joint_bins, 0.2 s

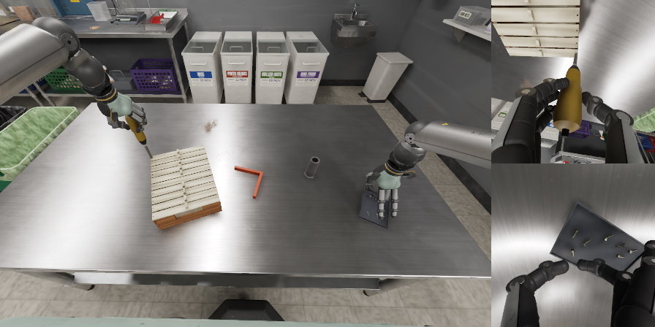R joints 94 53 -125 70 -60 13 -77, 561 -491 30, 0 0 -100, -99 -11 0, 11, tips 0 -15 129, 23 102 129, 0 13 131, -23 100 132. L joints 100 49 -92 70 -81 -4 37, 685 416 256, 31 4 -95, -27 96 -5, 31, tips 0 20 144, 23 -14 144, 0 -28 146, -23 -17 145. Torso joints 719. Base. Camera 134 1 683, 66 1 -75, 2 -100 0

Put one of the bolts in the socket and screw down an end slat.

128 128 128 127 128 128 128 22 128 128 128 128 128 128 128 128 128 128 128 128 132 128 117 129 134 133 130 32 128 128 128 128 128 128 128 128 128 128 128 128 128 128 128 128
